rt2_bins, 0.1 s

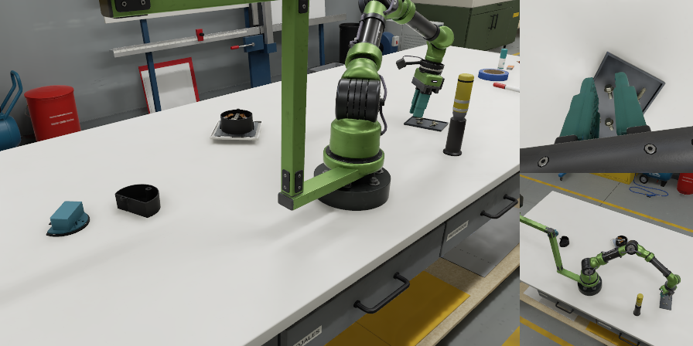R 144 -483 805, 11 14 -98, 79 -61 0, 20. Camera -573 751 1269, 69 -58 -44, -65 -76 -2

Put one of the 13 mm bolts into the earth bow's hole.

0 129 129 124 128 128 128 218
